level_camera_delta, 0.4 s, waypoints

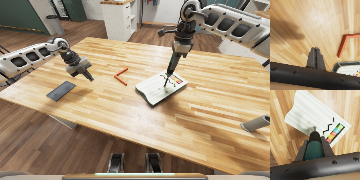R 185 268 387, 0 100 1, 17 -1 99, 34. L -259 376 403, 30 95 4, 80 -27 54, 2. Base. Head 0 50. Camera 465, 0 76 64, 100 0 0

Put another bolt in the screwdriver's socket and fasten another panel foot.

R500506500499500500466 L602497490526563482498 B500500500 E500500
